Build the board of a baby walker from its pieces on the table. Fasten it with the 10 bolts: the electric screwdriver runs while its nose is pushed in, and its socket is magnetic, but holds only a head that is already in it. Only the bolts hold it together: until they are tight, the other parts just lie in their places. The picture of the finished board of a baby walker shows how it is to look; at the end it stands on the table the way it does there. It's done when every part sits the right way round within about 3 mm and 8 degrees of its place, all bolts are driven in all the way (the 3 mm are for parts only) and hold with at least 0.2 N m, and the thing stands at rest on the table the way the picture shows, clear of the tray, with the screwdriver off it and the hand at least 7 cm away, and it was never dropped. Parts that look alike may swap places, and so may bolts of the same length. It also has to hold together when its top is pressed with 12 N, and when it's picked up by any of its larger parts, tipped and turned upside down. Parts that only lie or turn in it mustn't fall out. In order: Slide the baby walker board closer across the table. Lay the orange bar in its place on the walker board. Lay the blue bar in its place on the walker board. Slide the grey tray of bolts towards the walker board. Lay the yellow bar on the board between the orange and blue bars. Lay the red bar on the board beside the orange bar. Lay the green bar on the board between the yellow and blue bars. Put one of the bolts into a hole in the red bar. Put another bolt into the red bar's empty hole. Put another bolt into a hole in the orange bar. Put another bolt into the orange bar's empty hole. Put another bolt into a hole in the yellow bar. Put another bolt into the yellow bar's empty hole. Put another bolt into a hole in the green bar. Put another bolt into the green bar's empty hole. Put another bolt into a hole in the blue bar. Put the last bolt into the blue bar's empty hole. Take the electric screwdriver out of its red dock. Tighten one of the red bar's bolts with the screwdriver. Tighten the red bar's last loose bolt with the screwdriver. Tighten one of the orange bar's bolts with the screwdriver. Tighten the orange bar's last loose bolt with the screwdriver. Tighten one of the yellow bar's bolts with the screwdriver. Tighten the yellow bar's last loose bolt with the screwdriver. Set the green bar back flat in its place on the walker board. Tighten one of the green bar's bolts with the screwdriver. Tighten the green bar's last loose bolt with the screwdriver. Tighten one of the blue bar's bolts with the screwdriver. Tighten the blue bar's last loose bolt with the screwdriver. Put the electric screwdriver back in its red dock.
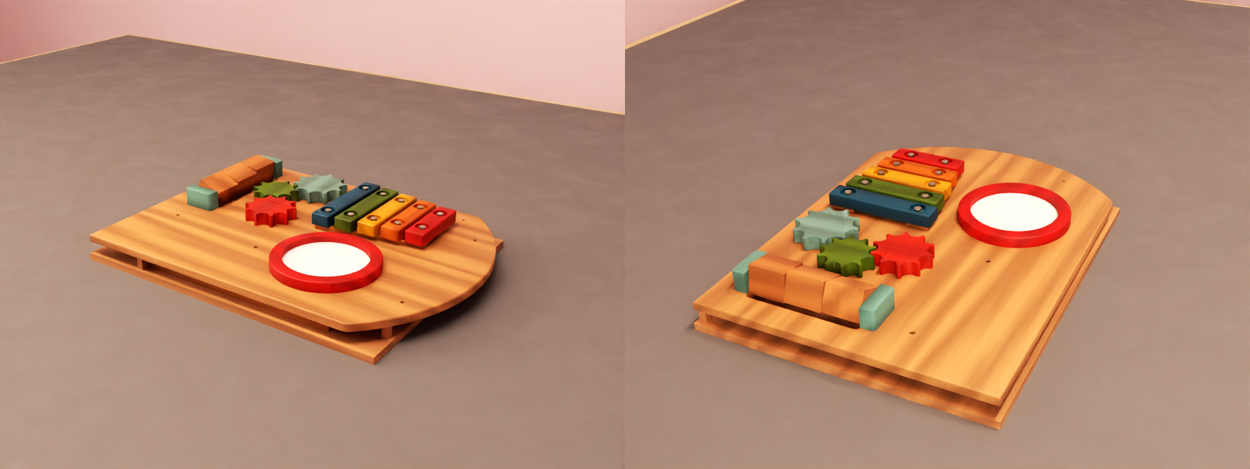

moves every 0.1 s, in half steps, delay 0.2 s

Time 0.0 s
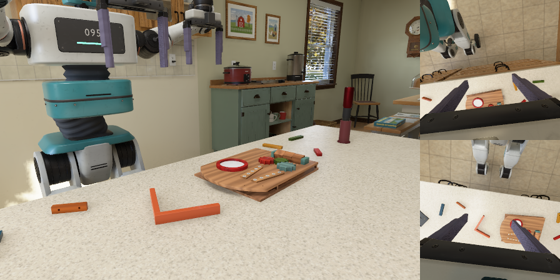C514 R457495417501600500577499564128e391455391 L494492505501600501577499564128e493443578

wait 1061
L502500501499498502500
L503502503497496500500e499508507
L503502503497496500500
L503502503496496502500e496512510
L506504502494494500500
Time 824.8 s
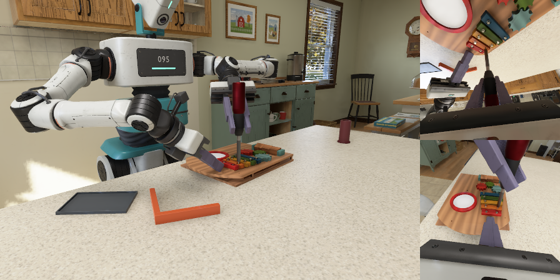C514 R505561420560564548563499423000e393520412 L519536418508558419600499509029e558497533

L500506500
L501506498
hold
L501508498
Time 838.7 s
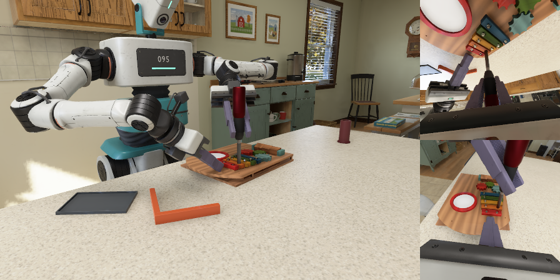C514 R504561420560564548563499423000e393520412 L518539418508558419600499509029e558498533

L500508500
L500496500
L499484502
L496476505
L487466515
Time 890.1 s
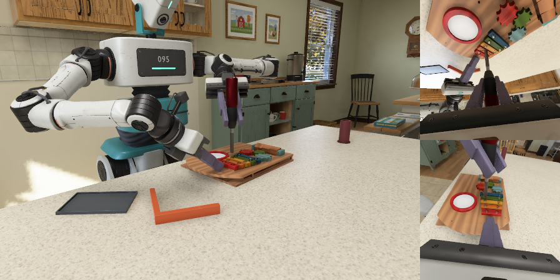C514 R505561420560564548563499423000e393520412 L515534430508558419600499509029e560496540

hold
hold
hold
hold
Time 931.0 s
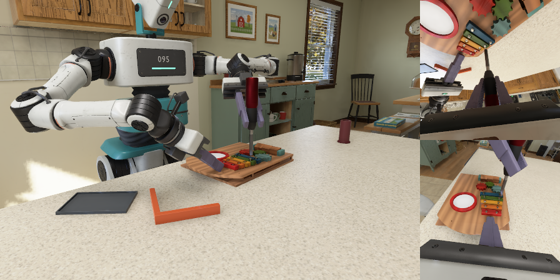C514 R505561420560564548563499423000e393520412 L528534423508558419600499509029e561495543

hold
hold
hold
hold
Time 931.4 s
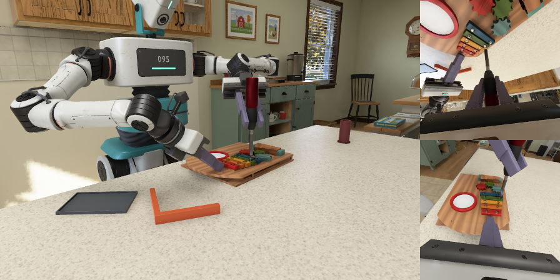C514 R505561420560564548563499423000e393520412 L528534423508558419600499509029e561495543

hold
hold
hold
hold
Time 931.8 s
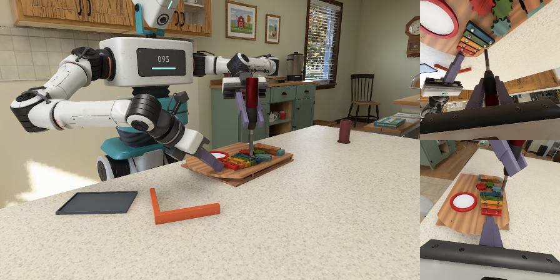C514 R505561420560564548563499423000e393520412 L528534423508558419600499509029e561495543

hold
hold
hold
hold
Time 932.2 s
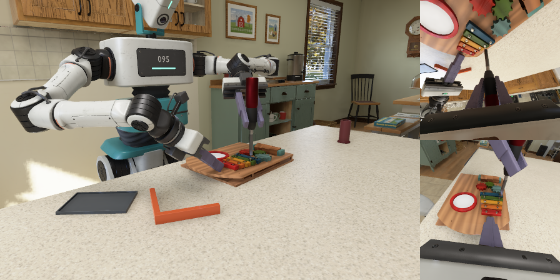C514 R505561420560564548563499423000e393520412 L528534423508558419600499509029e561495543

L500504500
L500510503
L499512502
L499508502
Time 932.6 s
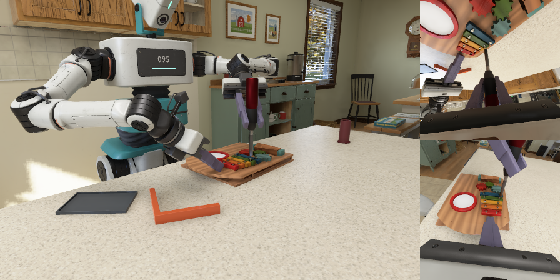C514 R505561420560564548563499423000e393520412 L528535424508558419600499509029e561496543

L498506499
L500504500
L499504502
hold
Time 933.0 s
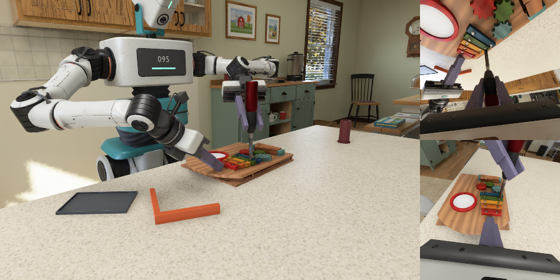C514 R505561420560564548563499423000e393520412 L527536424508558419600499509029e561497543

L500504500
L501504498
hold
L503506497
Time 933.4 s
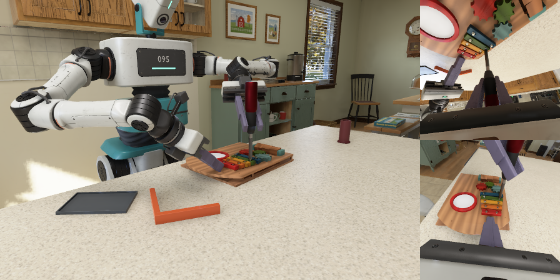C514 R505561420560564548563499423000e393520412 L527536424508558419600499509029e561497543

L503508497
L500510497
hold
hold
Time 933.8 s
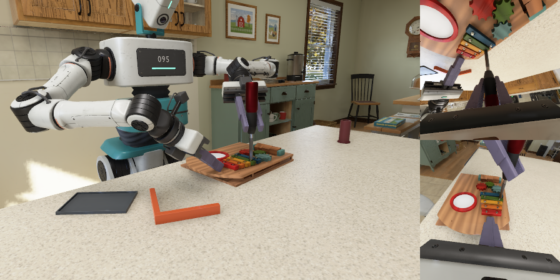C514 R505561420560564548563499423000e393520412 L528537423509558419600498509029e561497543

hold
hold
L500510500
hold
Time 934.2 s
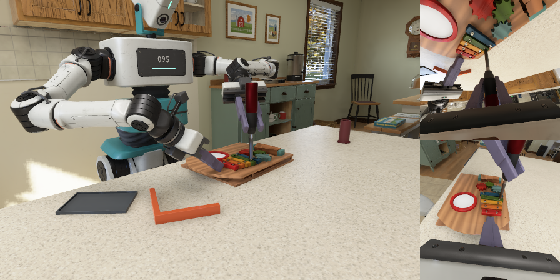C514 R505561420560564548563499423000e393520412 L528537423509558419600498509029e561497542

L500508500
L500506500
L500500500
L501496498
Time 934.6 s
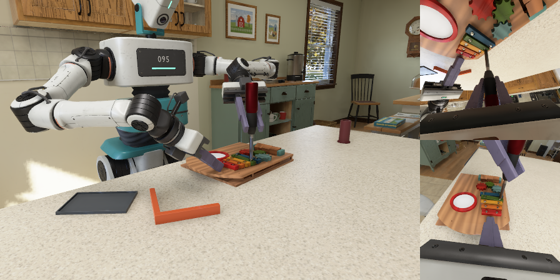C514 R505561420560564548563499423000e393520412 L528537423509558419600498509029e561497543

L500500500
hold
L499502502
L499504502
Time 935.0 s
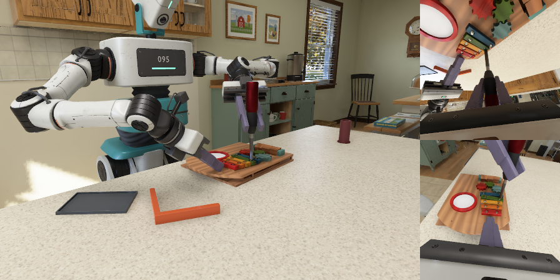C514 R505561420560564548563499423000e393520412 L528536423508558419600499509029e561497543

L499508502
L499510502
L499512502
L499512502
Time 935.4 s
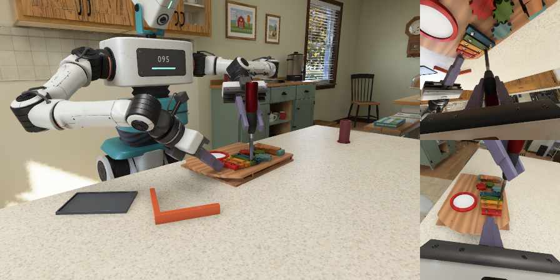C514 R505561420560564548563499423000e393520412 L528537424509558419600498509029e561497543

L499512502
hold
L499512502
L499514502
hold
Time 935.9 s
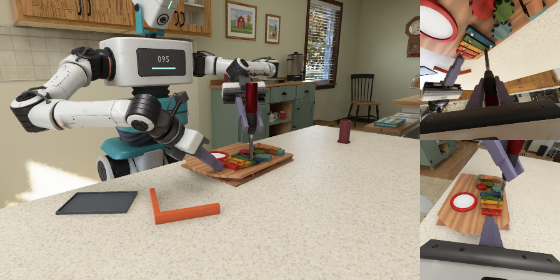C514 R505561420560564548563499423000e393520412 L528537424509557419600498509029e561498543

L499514502
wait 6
L500514500
hold
hold
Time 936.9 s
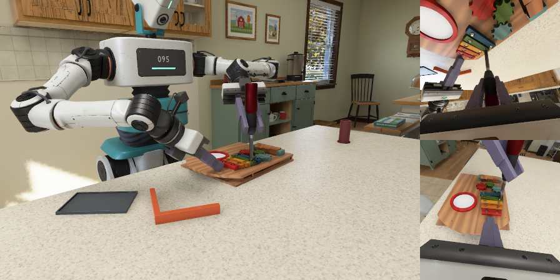C514 R504561420560564548563499423000e393520412 L528537424509557419600498509029e561498543

hold
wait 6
L500506500
L500502500
L501500498
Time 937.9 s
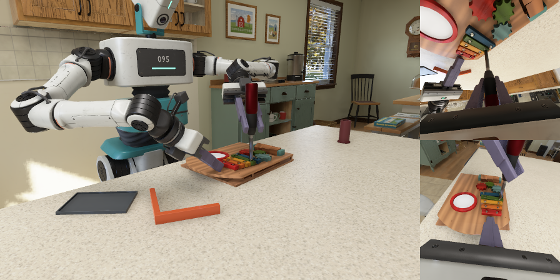C514 R504561420560564548563499423000e393520412 L528537424509557419600498509029e561498543

L501498498
L499498502
hold
L497502500
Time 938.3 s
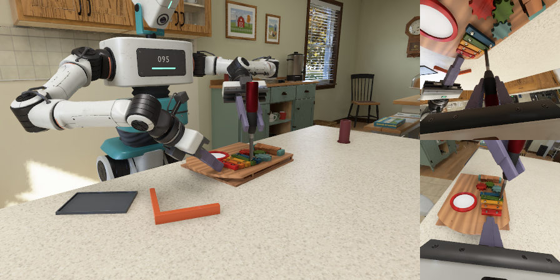C514 R505561420560564548563499423000e393520412 L528536424508558419600499509029e561497543

L497504500
L498506499
L500508500
L500510500
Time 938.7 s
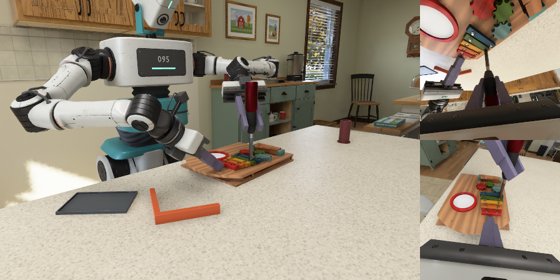C514 R505561420560564548563499423000e393520412 L527536424509558419600498509029e561497543

L500512500
L500512500
hold
hold
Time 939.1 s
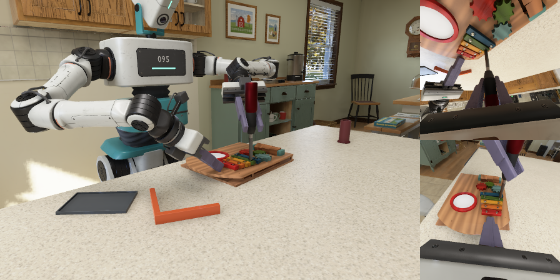C514 R505561420560564548563499423000e393520412 L527537424509558419600498509029e561498543

L500512500
hold
L500512500
hold
L500512500
L500514500
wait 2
L500514500
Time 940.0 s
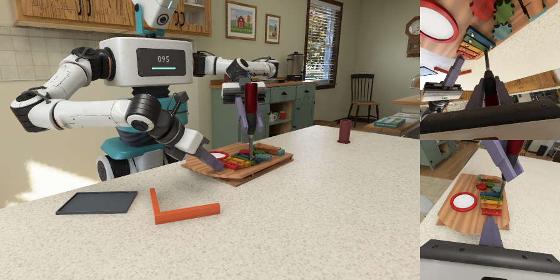C514 R504561420560564548563499423000e393520412 L527537424509558419600498509029e561498543

hold
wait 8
L500510500
L501504498
L501500498
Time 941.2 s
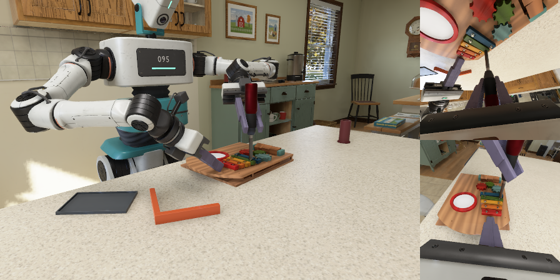C514 R504561420560564548563499423000e393520412 L527537424509558419600498509029e561498543

L501498498
hold
L501504498
L501506498
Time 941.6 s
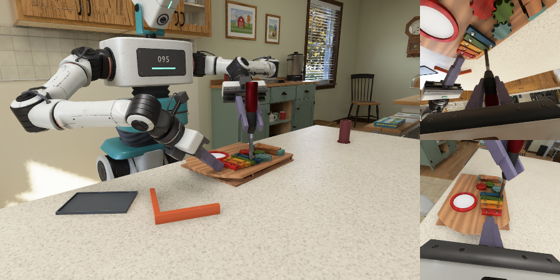C514 R505561420560564548563499423000e393520412 L527536424508558419600499509029e561497543

L501510498
L501510498
L500510500
L500512500
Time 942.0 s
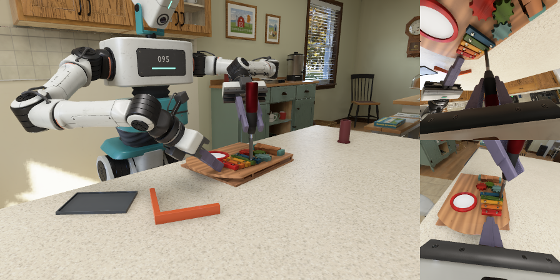C514 R505561420560564548563499423000e393520412 L528537424508558419600499509029e561497543

hold
L499510502
hold
L499512502
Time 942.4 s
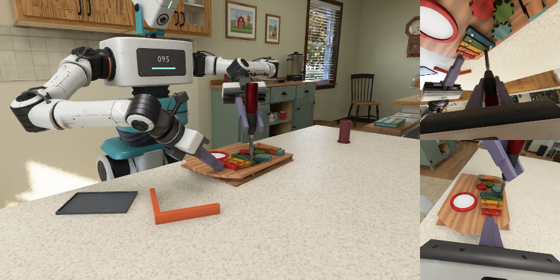C514 R505561420560564548563499423000e393520412 L528537424509558419600498509029e561498543

hold
hold
hold
hold
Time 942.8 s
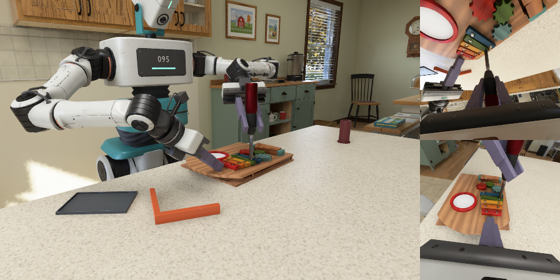C514 R505561420560564548563499423000e393520412 L527537424509558419600498509029e561498543

hold
L500512500
hold
L500514500
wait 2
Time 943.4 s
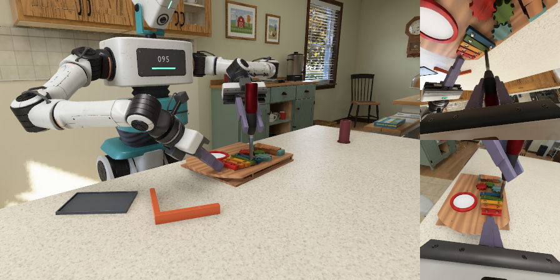C514 R504561420560564548563499423000e393520412 L528537424509558419600498509029e561498543

L498512499
hold
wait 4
L500510500
L500506500
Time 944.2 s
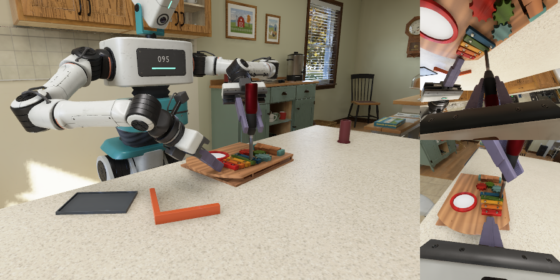C514 R505561420560564548563499423000e393520412 L527537424509558419600498509029e561498543

L500502500e502492501
L502498501
L502498501
L500500500
L496500499
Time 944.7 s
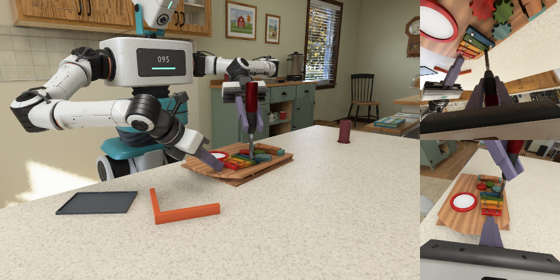C514 R505561420560564548563499423000e393520412 L528536424508558419600498509029e561496543

L496502499
L498506499
L501508498
L501510498
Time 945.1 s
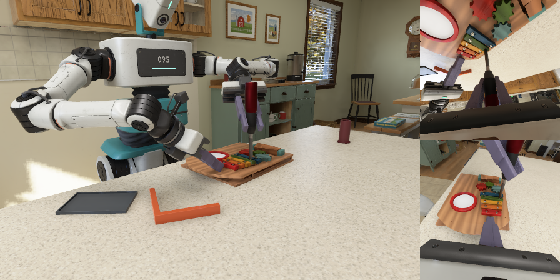C514 R505561420560564548563499423000e393520412 L527536424509558419600498509029e561496543

hold
L500510500
hold
L498510499
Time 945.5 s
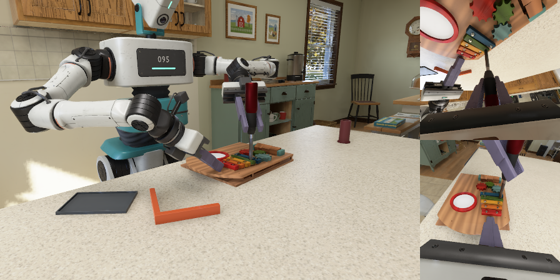C514 R505561420560564548563499423000e393520412 L527537424508558419600498509029e561497543

hold
hold
L500508500
hold
